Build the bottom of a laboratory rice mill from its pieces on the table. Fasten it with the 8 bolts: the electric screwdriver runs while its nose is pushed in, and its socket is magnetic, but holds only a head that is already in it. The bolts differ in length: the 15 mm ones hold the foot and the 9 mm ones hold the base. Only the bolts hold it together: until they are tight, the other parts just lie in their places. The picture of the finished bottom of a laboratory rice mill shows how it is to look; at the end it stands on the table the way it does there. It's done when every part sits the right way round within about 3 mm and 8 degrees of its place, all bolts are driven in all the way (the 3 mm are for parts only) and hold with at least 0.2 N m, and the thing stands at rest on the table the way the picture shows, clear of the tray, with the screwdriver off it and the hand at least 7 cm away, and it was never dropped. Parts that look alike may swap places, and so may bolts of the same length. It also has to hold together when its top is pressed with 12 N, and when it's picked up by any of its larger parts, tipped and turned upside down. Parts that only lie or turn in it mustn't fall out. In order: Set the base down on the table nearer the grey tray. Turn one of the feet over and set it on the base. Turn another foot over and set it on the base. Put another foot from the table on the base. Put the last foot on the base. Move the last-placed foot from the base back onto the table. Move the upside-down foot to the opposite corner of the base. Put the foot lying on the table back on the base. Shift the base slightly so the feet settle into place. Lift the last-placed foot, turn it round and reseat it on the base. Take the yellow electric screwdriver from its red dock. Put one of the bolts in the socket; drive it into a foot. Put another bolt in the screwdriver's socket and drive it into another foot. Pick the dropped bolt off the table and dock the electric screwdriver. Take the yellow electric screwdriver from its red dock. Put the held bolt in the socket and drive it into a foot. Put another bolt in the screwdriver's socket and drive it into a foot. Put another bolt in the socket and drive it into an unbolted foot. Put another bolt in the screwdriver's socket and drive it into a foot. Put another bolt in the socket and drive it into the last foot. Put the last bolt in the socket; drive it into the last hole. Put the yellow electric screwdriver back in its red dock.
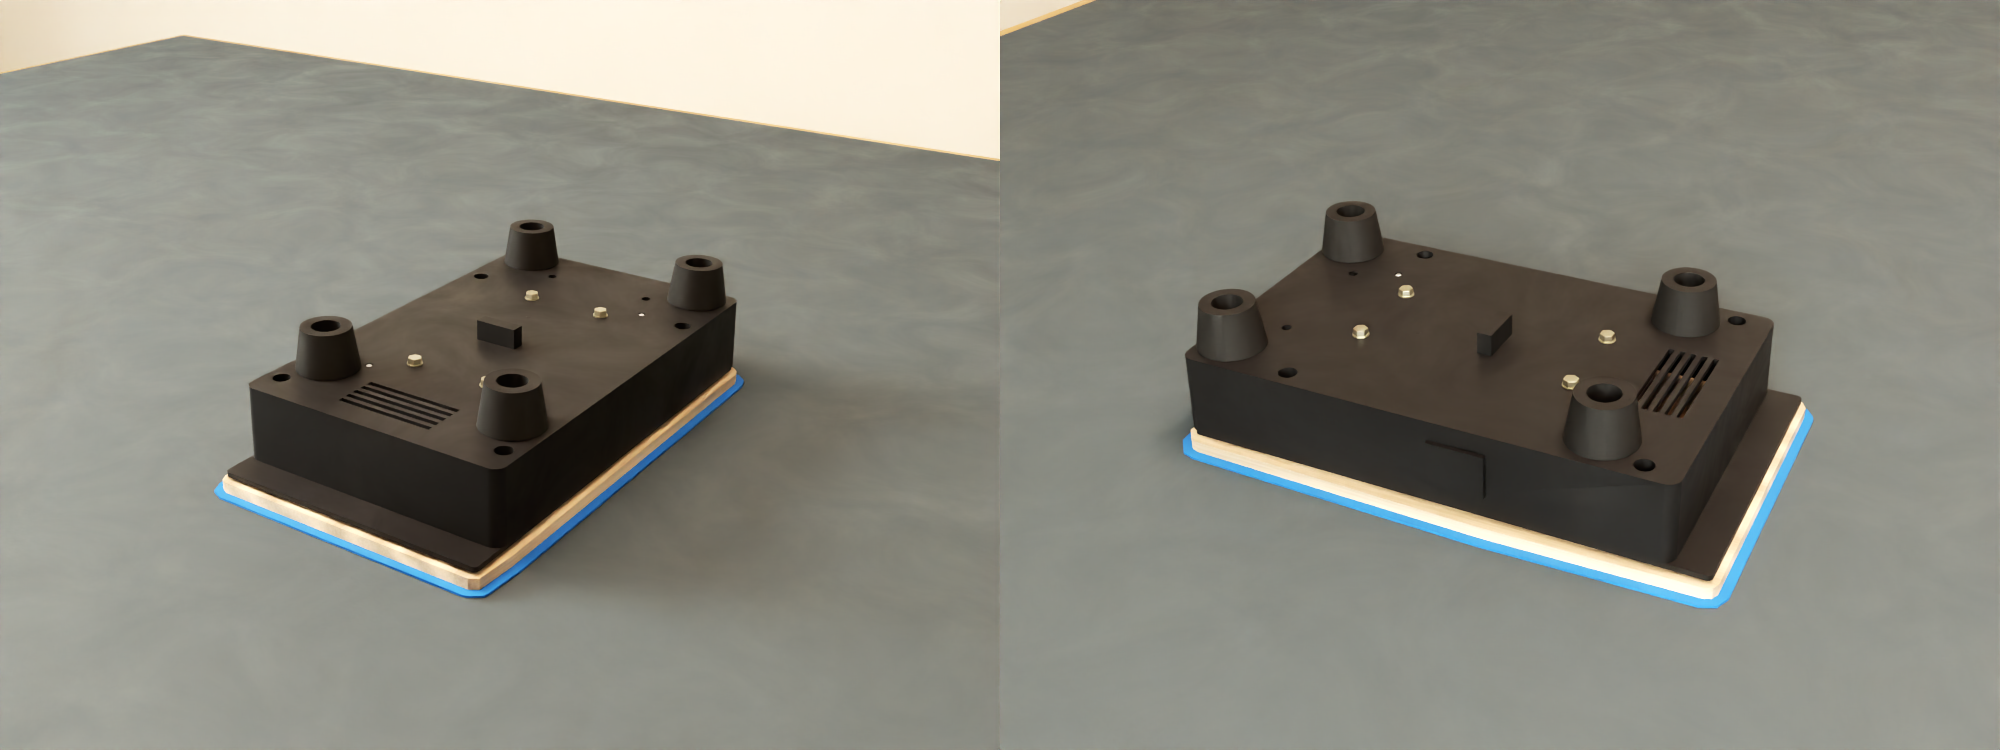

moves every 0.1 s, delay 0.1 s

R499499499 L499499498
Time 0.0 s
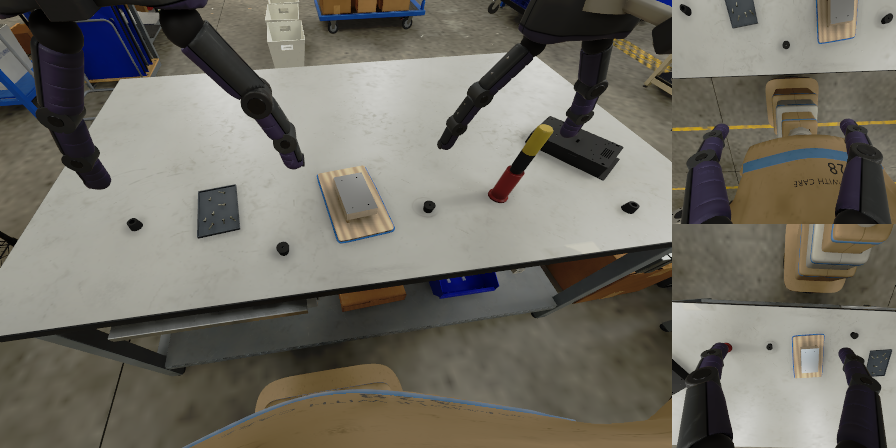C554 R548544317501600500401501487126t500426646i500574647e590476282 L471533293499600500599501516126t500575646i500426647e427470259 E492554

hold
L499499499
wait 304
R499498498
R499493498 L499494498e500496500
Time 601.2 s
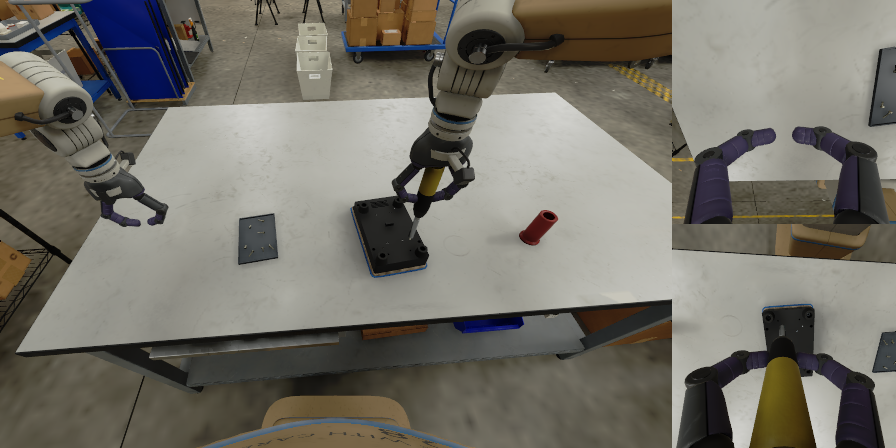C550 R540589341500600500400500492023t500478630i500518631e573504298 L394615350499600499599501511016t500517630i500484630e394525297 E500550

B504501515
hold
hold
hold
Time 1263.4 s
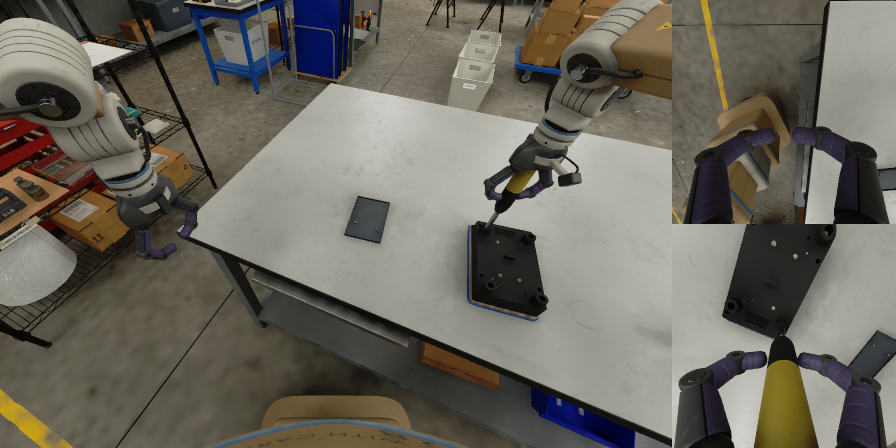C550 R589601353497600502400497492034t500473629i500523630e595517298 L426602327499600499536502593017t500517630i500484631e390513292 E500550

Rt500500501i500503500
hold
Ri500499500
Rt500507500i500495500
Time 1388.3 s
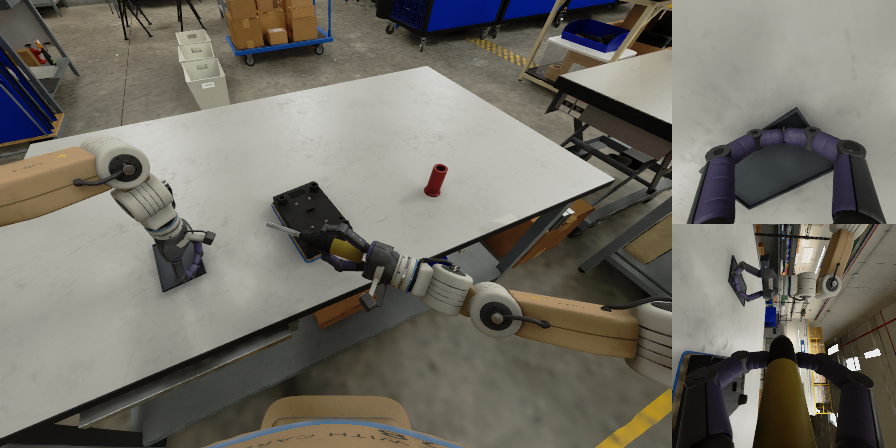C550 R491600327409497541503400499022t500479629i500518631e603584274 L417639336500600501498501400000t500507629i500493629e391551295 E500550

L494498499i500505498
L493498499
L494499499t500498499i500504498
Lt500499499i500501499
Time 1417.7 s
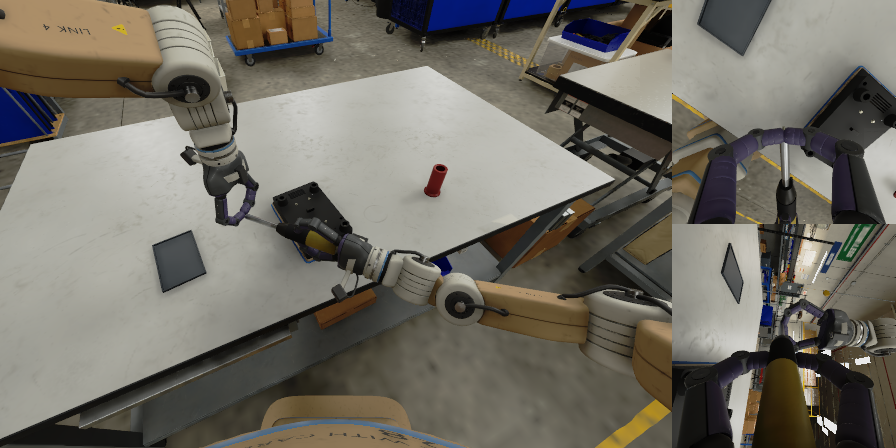C550 R480600332409496541500401490022t500479629i500518631e592586279 L452601343499600499536502593000t500506629i500494630e421511302 E500550

L498498499
L496499500
Rt500520487 L495499500500500500500
L493498501
L491498501t500499500
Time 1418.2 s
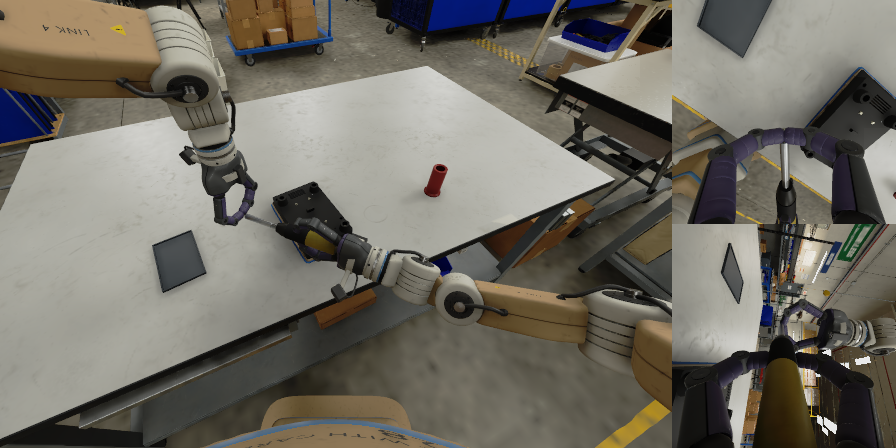C550 R480600332409496541500401490022t500479629i500518631e592586279 L451601344500600498536502593000t500506629i500494630e421511302 E500550

L489498501
L490499500t500498500
L492499499t500497498i500504498
L494499498t500496498
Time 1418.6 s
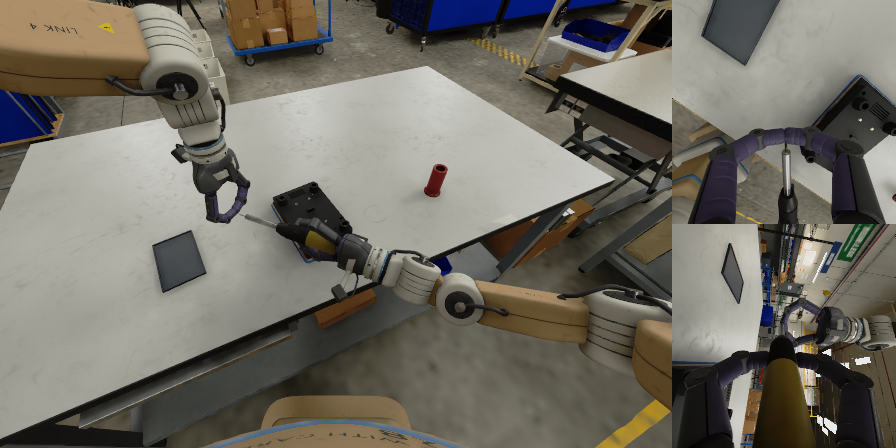C550 R480600332409496541500401490022t500479629i500518631e592586279 L447601345500600498536502593000t500506630i500495629e419510302 E500550

L503498499i500506497
Lt500496497i500506496
Lt500495497i500507496
Li500508495
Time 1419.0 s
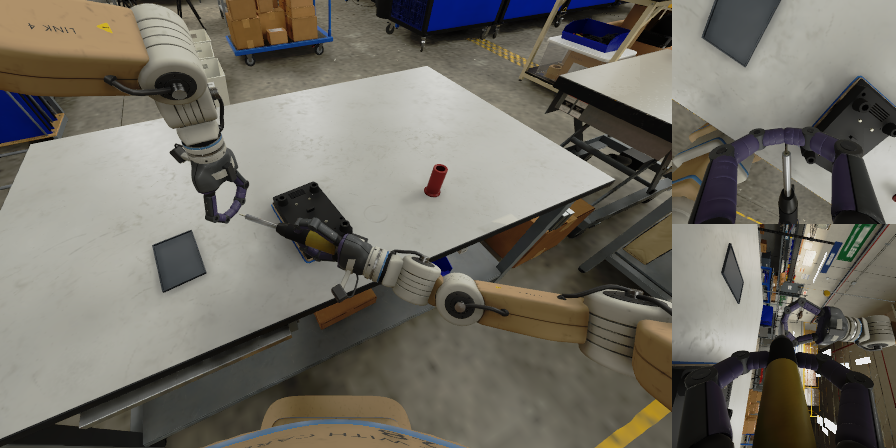C550 R480600332409496541500401490022t500479629i500518631e592586279 L447601345500600498536502593000t500505629i500495630e419511302 E500550

Lt500494497i500509495
Lt500494496i500510494
Lt500493496
Lt500493495i500512492
Lt500492495
Li500513491
Lt500491494i500514491
Li500515490
Lt500490493
L500499498i500516489
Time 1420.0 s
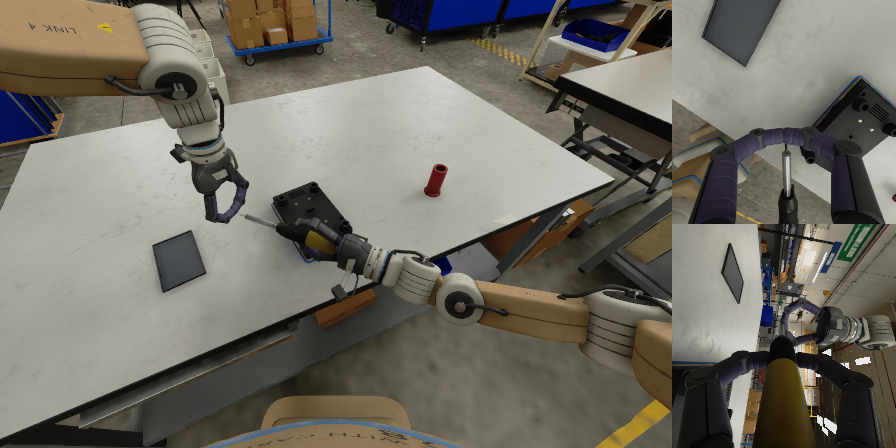C550 R480600332409496541500401490022t500479629i500518631e592586279 L447601345500600498536502593000t500504629i500496630e419511302 E500550

hold
hold
Lt500489492i500517488
hold
Lt500490493
Li500516489
hold
Li500515489
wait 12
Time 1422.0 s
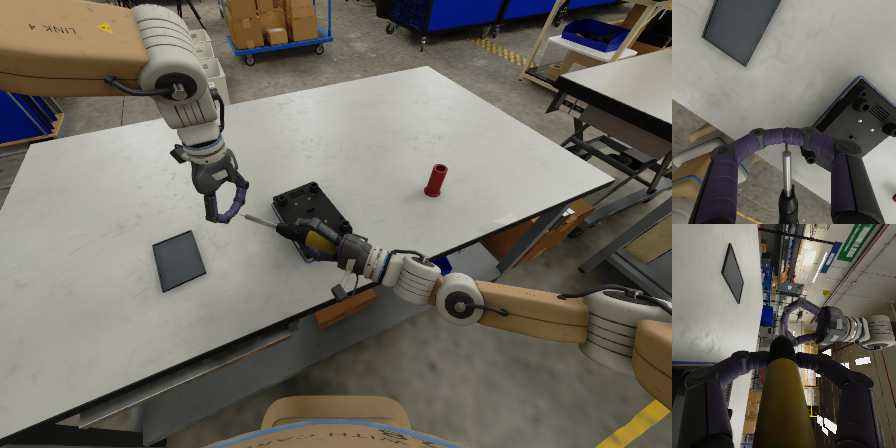C550 R480600332409496541500401490022t500479629i500518631e592586279 L447601345500600498536502593000t500504630i500496630e419511302 E500550

hold
hold
hold
hold
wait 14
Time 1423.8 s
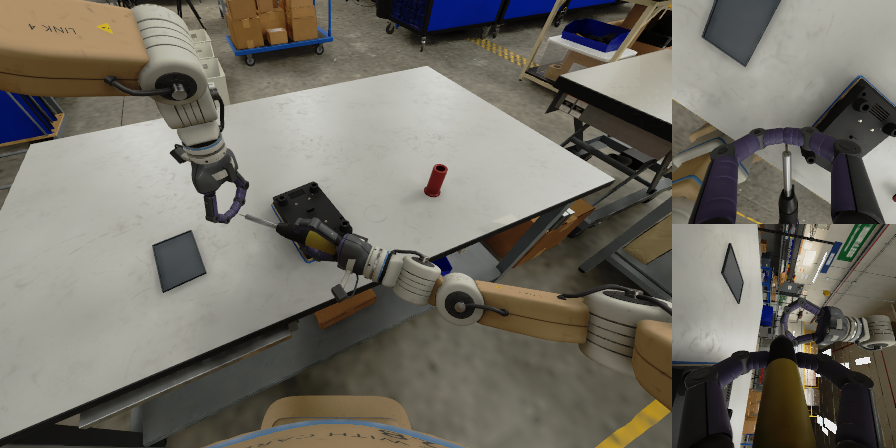C550 R480600332409496541500401490022t500479629i500518631e592586279 L447601345500600498536502593000t500504630i500496630e419511302 E500550

hold
hold
hold
hold
Ri500472482
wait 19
L498498499t500493494i500512491
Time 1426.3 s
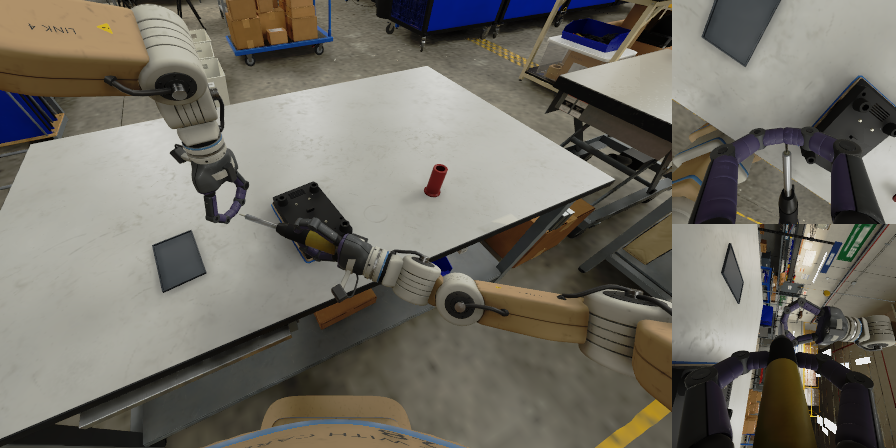C550 R480600332409496541500401490022t500479629i500518631e592586279 L447601345500600498536502593000t500504630i500496630e419511302 E500550

L495498500t500500498i500503497
R501498498 L491494501t500508500i500493500
R502498498 L487488502500499500500t500509501i500491501
R507498498499500499500 L483479497500495500500
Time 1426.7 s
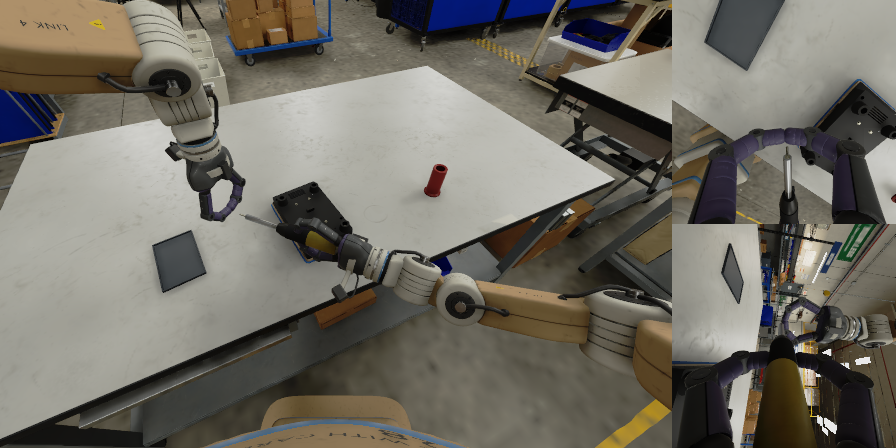C550 R480600331409496540500401490022t500479629i500518631e592586279 L444600345500600498536502593000t500509629i500493629e418510301 E500550

R513496499499499497500 L483473487500491500500i500495501
R521493501498498494500 L483470477500486500500
R529492503496498491500 L483469471500483500500
R535489505495497489500 L483468468500481500500
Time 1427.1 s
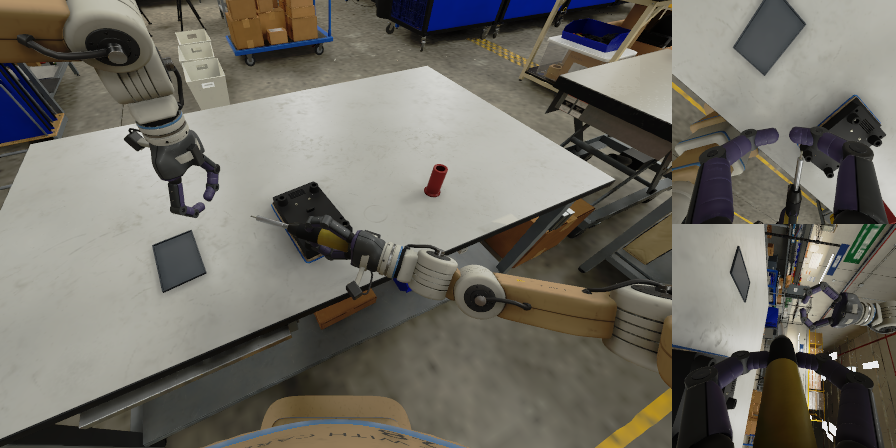C550 R487599332408503539494400493022t500479629i500518631e598582279 L437589339500600499521501598011t500514630i500487631e409504296 E500550

R539487507495496487500 L483469467500481500500e477479476
R540486509494496485500 L483470467499481500500
R541487510494495484500 L483472468499482501500e483481475
R540487511495495484500 L487477474499485501500e490482478
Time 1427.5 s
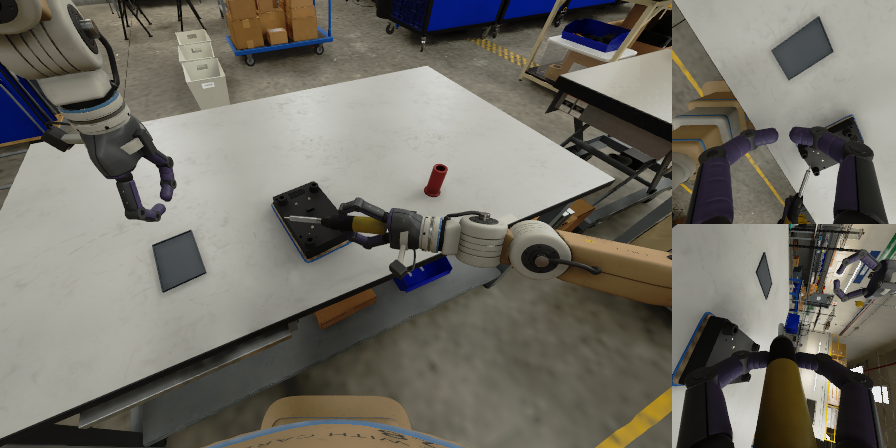C550 R503595335409524533474403500022t500479629i500518631e612567281 L429576326501600500493500600011t500514630i500486631e396495286 E500550

R541486512495495484500 L491483481499490500500
R542487513495495483500 L495490489498495500500
R542488513495496483500e504461507 L498496495499498500500
R542489514495496482500
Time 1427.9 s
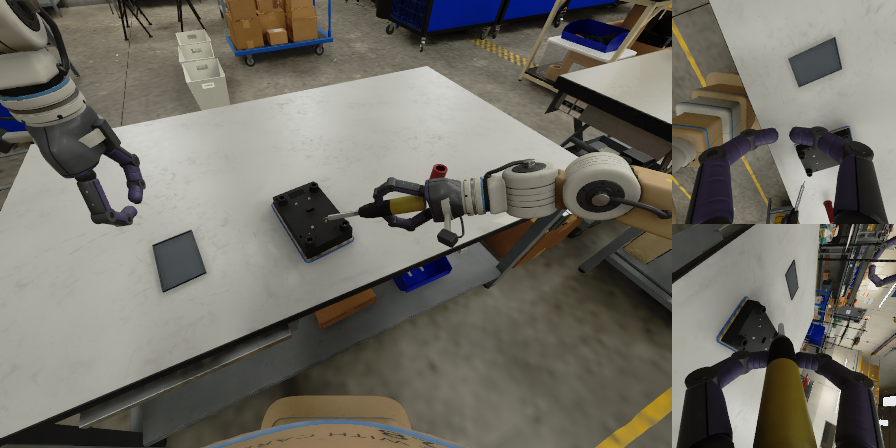C550 R521591340415547524452412504022t500479629i500518631e619551282 L426570320500600499480501598011t500514630i500486631e391490278 E500550

R541488513495495481500 L500499498
R540489512495495480500
R539489511496495480500
R539490511497495479500
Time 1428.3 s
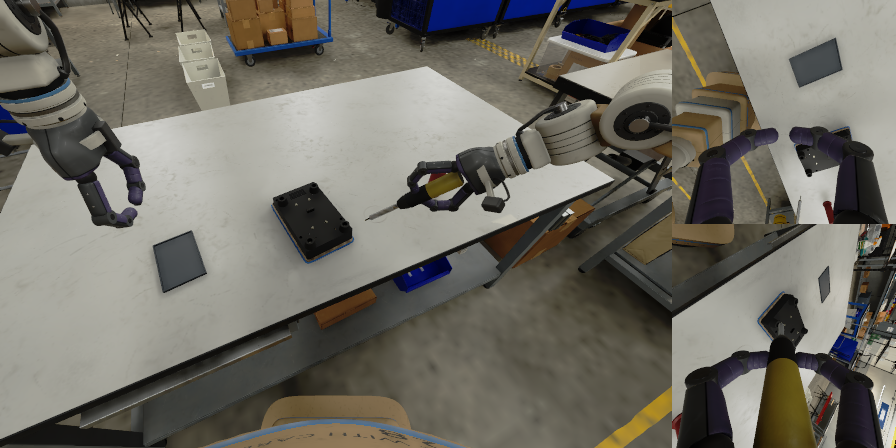C550 R540589345430570515430429506022t500479629i500518631e618536285 L426571319500600500480500598011t500514630i500486631e391490278 E500550

R538492510497495479500
R538493510497495478500
R538495509498495477500
R538497508499495476500e461470514
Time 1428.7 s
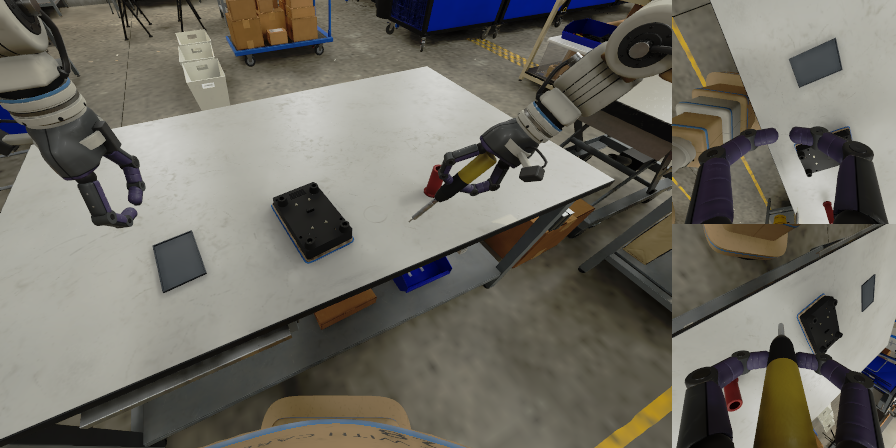C550 R557587349453588507412453503022t500479629i500518631e609522291 L426571319500600500480500598011t500514630i500486631e391490278 E500550

R539498507499494476500t500519487
R537498506500495477500e462479510
R532498505500495480500i500472481
R525499503500497485500
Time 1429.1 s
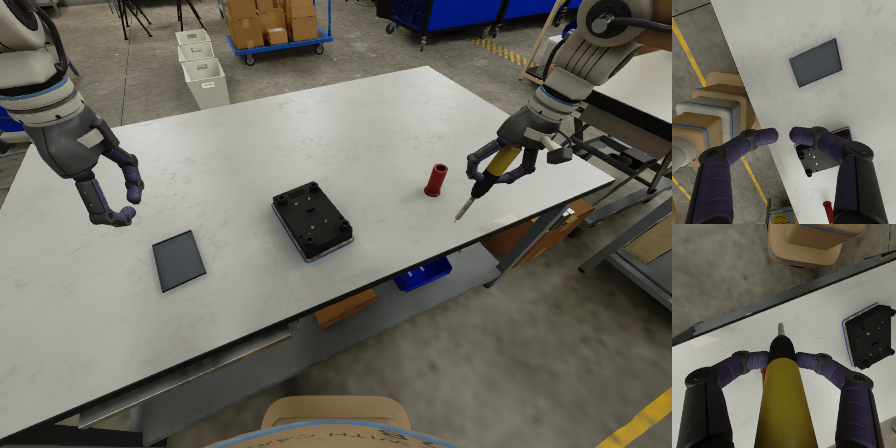C550 R574587352484599503401484496022t500479629i500518631e596511295 L426570319500600500480501598011t500514630i500486631e391490278 E500550

R517499502501498489500
R510499500
hold
R501498498500500499500
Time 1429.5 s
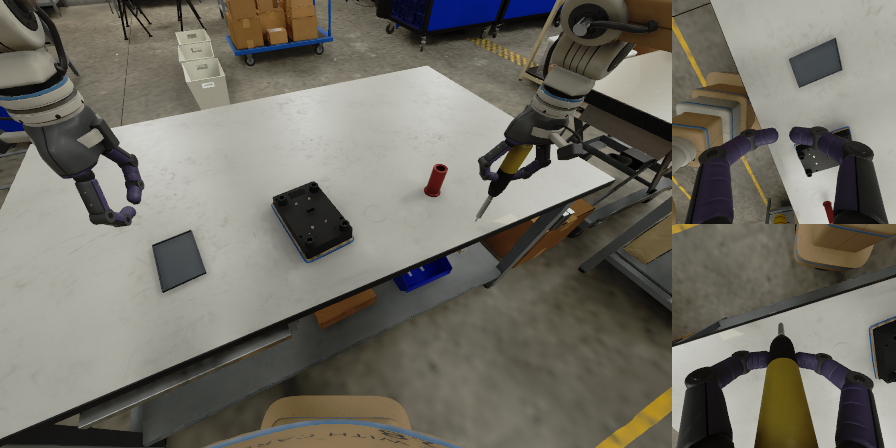C550 R581587353496600503400496493022t500479629i500518631e590509297 L426570319500600500480501598011t500514630i500486631e391490278 E500550

hold
hold
B500500502
B500499508
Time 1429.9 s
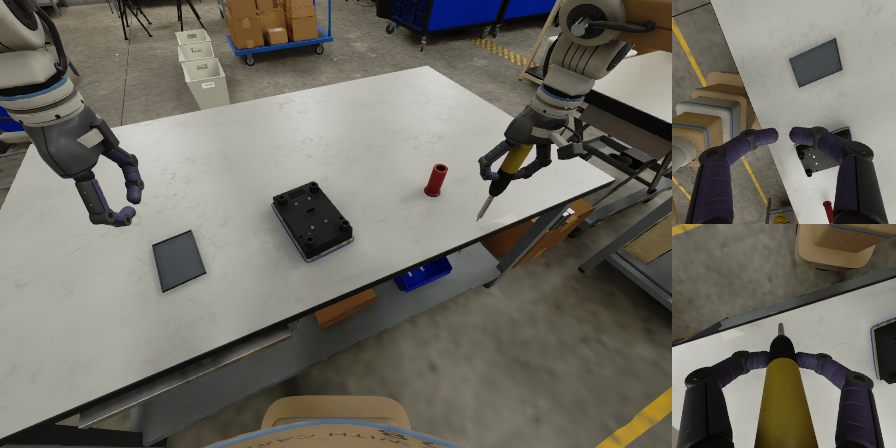C550 R581587353497600503400497493022t500479629i500518631e589509297 L426570319500600500480501598011t500514630i500486631e391490278 E500550

B500497518
B500495529
B500494540
B501493549
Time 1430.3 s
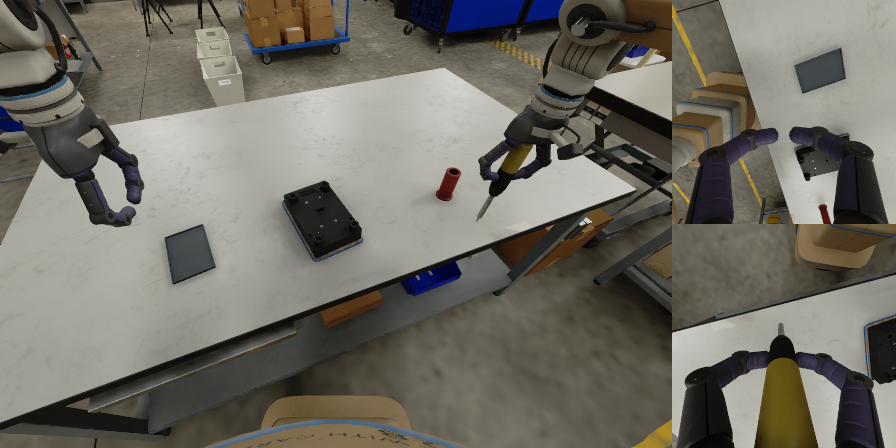C550 R581587353497600503400497493022t500479629i500518631e590509295 L426570319500600499480501598011t500514630i500486631e392490279 E500550

B501491558
B501490566
B501489572
B501489575
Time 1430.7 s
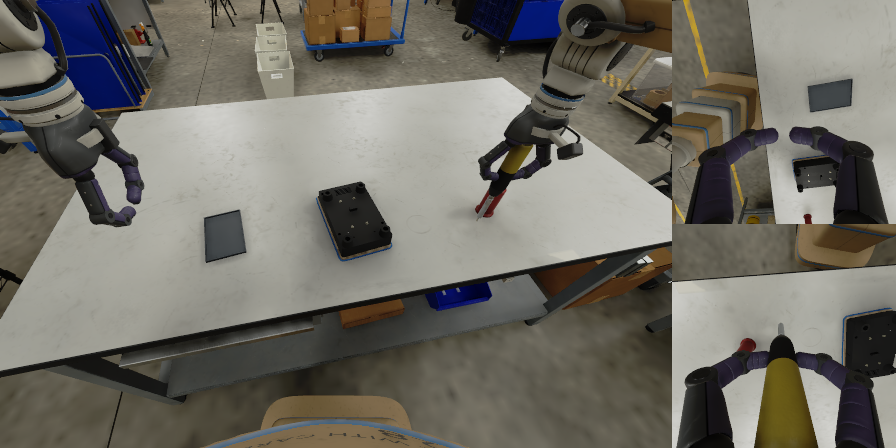C550 R581587353497600502400497493022t500479629i500518631e591509294 L426570319500600500480501598011t500514630i500486631e392490280 E500550

B501489577
B501488580
B501488581
B501489577
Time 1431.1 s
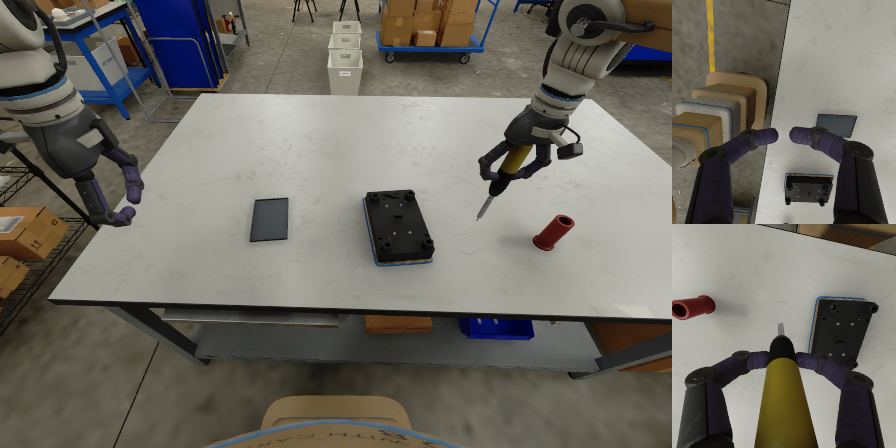C550 R581587353497600502400497493022t500479629i500518631e591509294 L426570319500600500480501598011t500514630i500486631e392490281 E500550

B501489572
B501490567
B501491560
B500492553
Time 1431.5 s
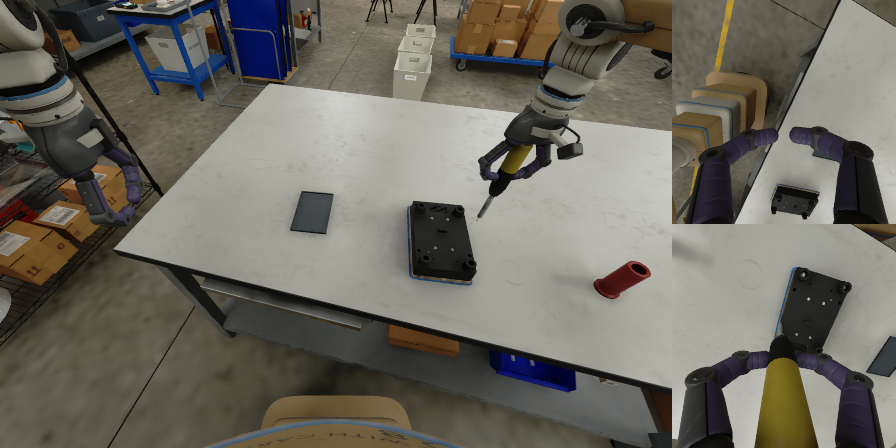C550 R581587353497600502400497493022t500479629i500518631e590509295 L426570319500600500480500598011t500514630i500486631e392490280 E500550

B500493544
R500498497 B501495533
B500497523
B500498512
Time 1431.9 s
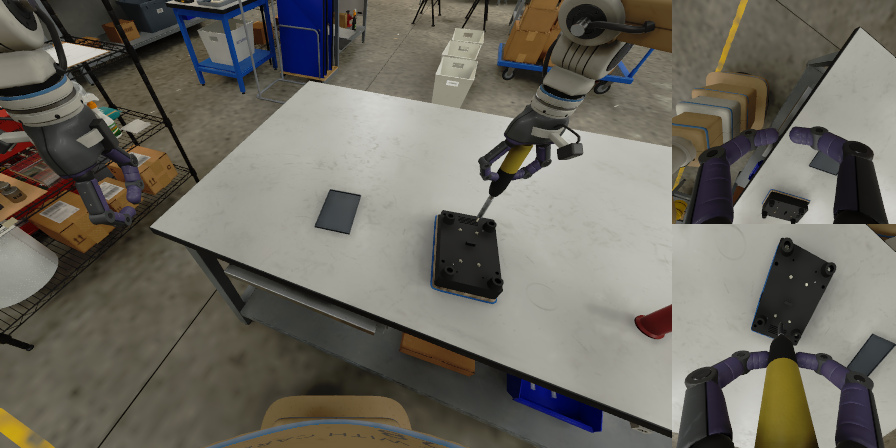C550 R581587353497600502400497493022t500479629i500518631e590509296 L426570319500600500480500598011t500514630i500486631e391490279 E500550

hold
hold
hold
hold
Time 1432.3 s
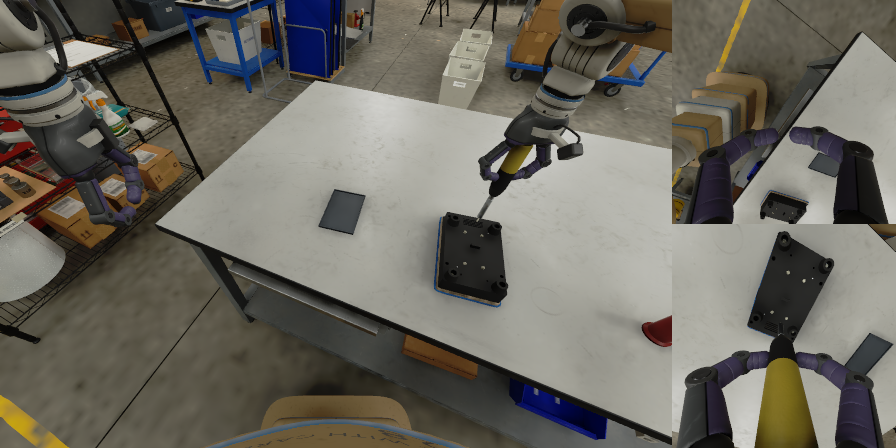C550 R581587353497600503400497493022t500479629i500518631e589509297 L426570319500600500480501598011t500514630i500486631e391490278 E500550

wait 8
Rt500519488
hold
hold
hold
hold
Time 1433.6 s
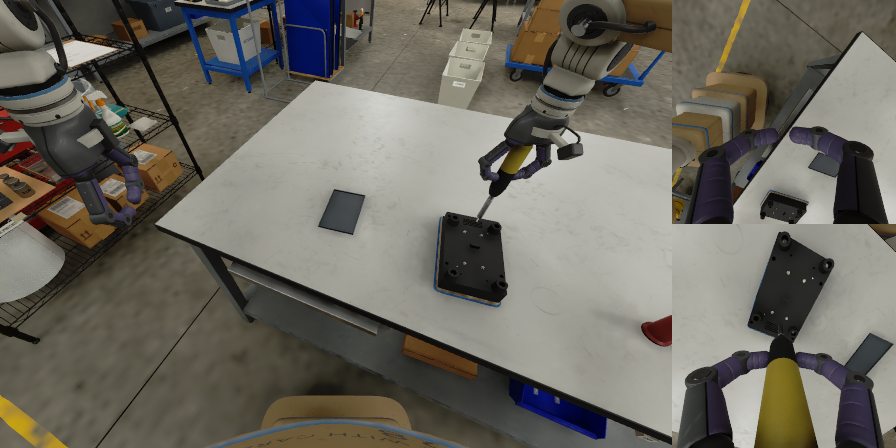C550 R581587353497600503400497493022t500479629i500518631e590509297 L426570319500600500480501598011t500514630i500486631e391490278 E500550

hold
hold
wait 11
Ri500471480
hold
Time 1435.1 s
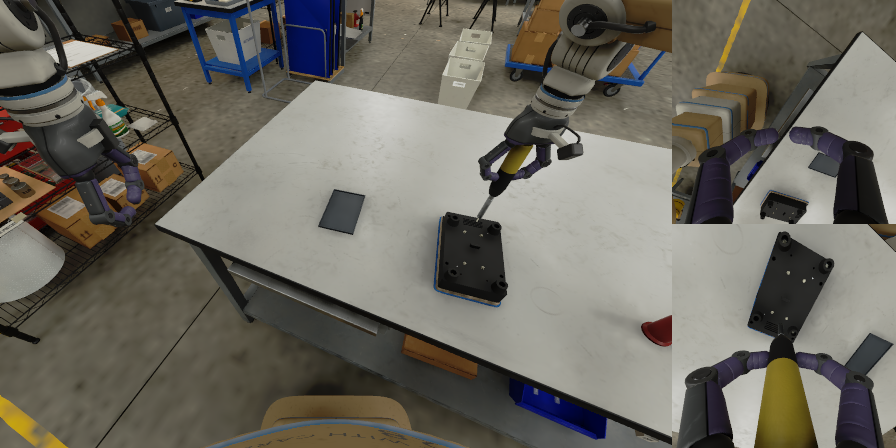C550 R581587353497600503400497493022t500479629i500518631e590509297 L426570319500600500480501598011t500514630i500486631e391490278 E500550

hold
hold
hold
hold
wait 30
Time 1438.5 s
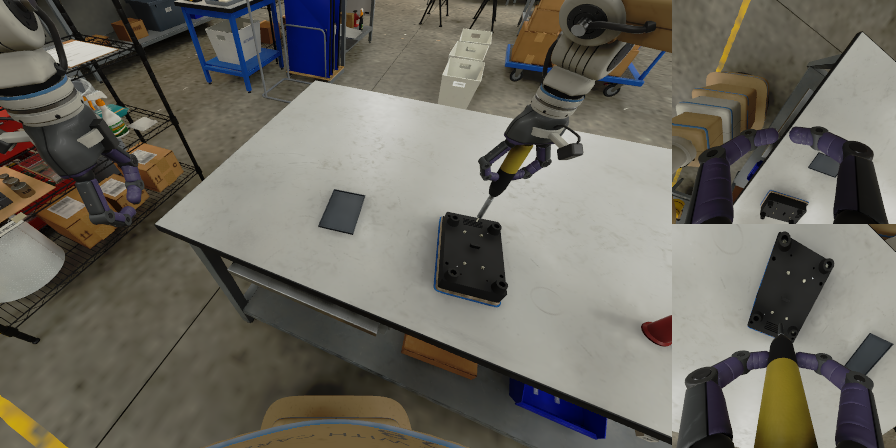C550 R581587353497600503400497493022t500479629i500518631e590509297 L426570319500600500480501598011t500514630i500486631e391490278 E500550

R502498498
R506499498
R513501498
R520502498
R524503498501499500500
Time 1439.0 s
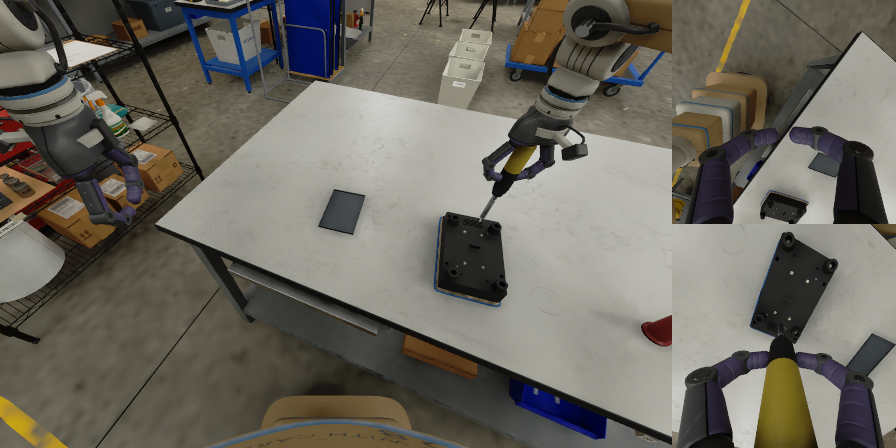C550 R584588353497600502400497493022t500479629i500518631e591510297 L426570319500600500480501598011t500514630i500486631e391490278 E500550

R524505498
R520507498
R513508498500500500500
R506507498
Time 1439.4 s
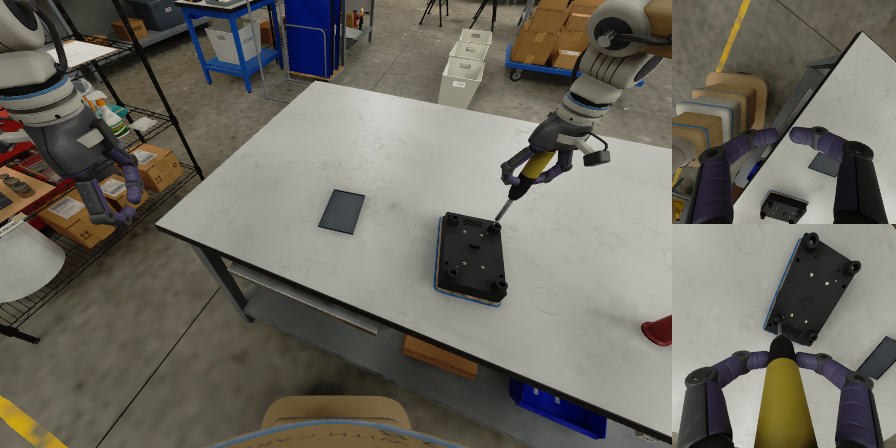C550 R593591354496600503400497492022t500479629i500518631e594512296 L426570319500600500480500598011t500514630i500486631e391490278 E500550

R501505498
R499502498
hold
hold
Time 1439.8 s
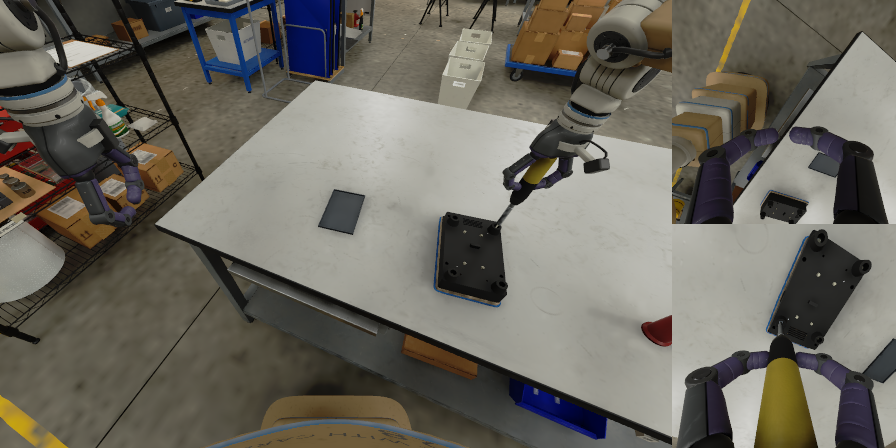C550 R595594354496600503400496492022t500479629i500518631e595514296 L426570319500600500480501598011t500514630i500486631e391490278 E500550

hold
hold
hold
hold
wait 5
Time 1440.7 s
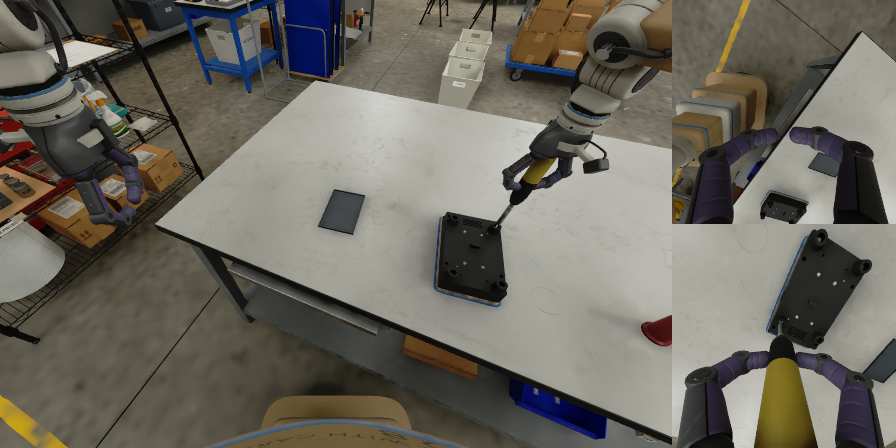C550 R595594354496600503400497492022t500479629i500518631e595514296 L426570319500600500480501598011t500514630i500486631e391490278 E500550

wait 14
Ri500471479
hold
hold
hold
hold
hold
hold
hold
hold
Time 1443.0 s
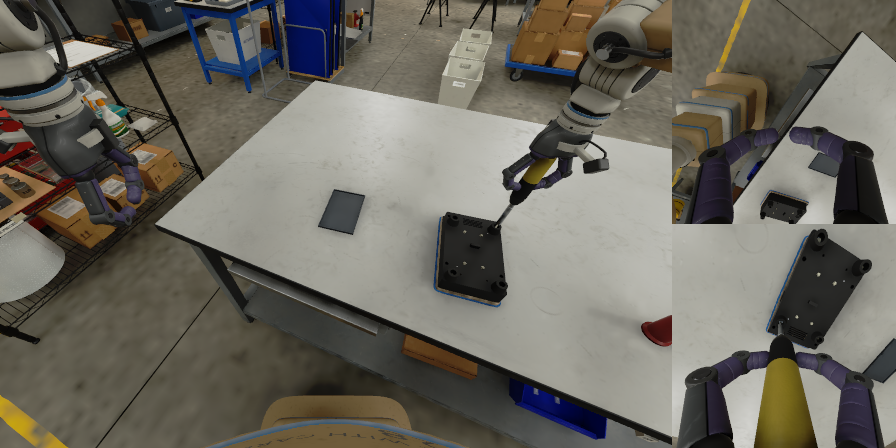C550 R595594354496600503400497492022t500479629i500518631e595514296 L426570319500600500480501598011t500514630i500486631e391490278 E500550

hold
hold
hold
hold
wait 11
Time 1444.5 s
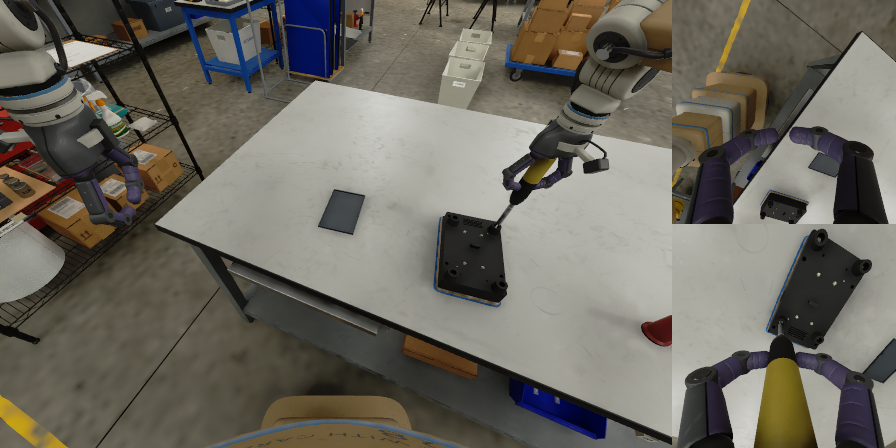C550 R595594354496600503400497492022t500479629i500518631e595514296 L426570319500600500480501598011t500514630i500486631e391490278 E500550

Rt500519489
hold
hold
hold
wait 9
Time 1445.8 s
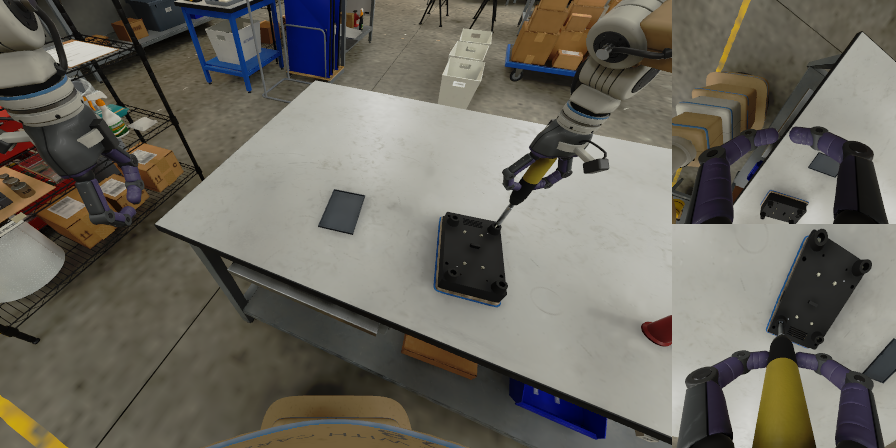C550 R595594354496600503400497492022t500479629i500518631e595514296 L426570319500600500480501598011t500514630i500486631e391490278 E500550

hold
hold
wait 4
R500498497
R500499497
